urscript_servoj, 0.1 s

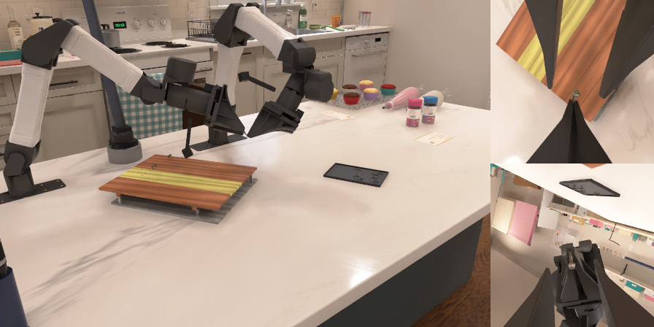R joints 64 21 109 -24 104 -26, 358 173 897, 63 73 -27, -75 46 -47, 40. L joints -6 16 99 66 47 43, 376 195 889, 5 -67 -74, -75 47 -48, 2. Camera 1176 -420 1209, -75 55 -37, 60 80 -3
servoj([1.1154, 0.3678, 1.8994, -0.4138, 1.8134, -0.4458]) # right
rq_move(120) # right
servoj([-0.1029, 0.2825, 1.7332, 1.1527, 0.8286, 0.7481]) # left
rq_move(249) # left

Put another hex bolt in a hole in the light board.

servoj([1.1144, 0.3818, 1.8933, -0.4248, 1.8136, -0.4514]) # right
rq_move(255) # left
